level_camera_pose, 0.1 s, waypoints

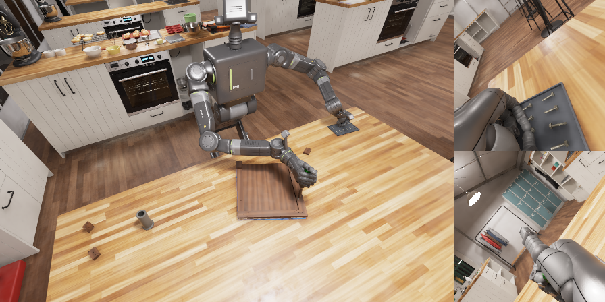R 311 641 516, 92 -1 -40, -40 -2 -92, 0, tips 66 95 80, 22 42 73, 5 41 73, -11 38 72, -29 43 75. L 640 853 1056, 9 99 5, -86 11 -49, 0, tips 18 -40 104, 19 -54 105, 7 -44 70, -9 -40 62, -21 -39 56. Base. Camera 850, -5 69 72, 100 7 0
R578660379592499460460498408000t500500500i500500500m500500500r500500500l500500500 L660713514509599505414511451000t500500500i500500500m500500500r500500500l500500500 B500500500

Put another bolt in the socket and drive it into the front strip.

R578660379591500459459497409000t497501500i501501497m500502497r500501497 L660714514509599505413510452000t500497499i500502499m500500496r500500496l500499497 B500499500
